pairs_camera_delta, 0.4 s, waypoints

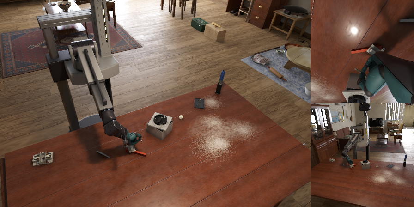R -83 208 1347, 87 -4 49, -34 68 65, 0, tips 18 41 104, 20 54 103, 7 33 75, -8 29 68, -18 31 61. Base. Camera 1919, 3 -75 -66

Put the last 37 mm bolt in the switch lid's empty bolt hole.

position x=-20 y=+6 z=-3 rotation rx=+7.3 ry=+4.9 rz=+4.1 thumb thumb_x=+0 thumb_y=+2 thumb_z=-1 index index_x=+1 index_y=-3 index_z=-2 middle middle_x=+0 middle_y=+0 middle_z=+0 ring ring_x=+0 ring_y=+0 ring_z=-1 little little_x=+1 little_y=+0 little_z=+1 | base forward=+0 left=+0 turn_left=+0.0
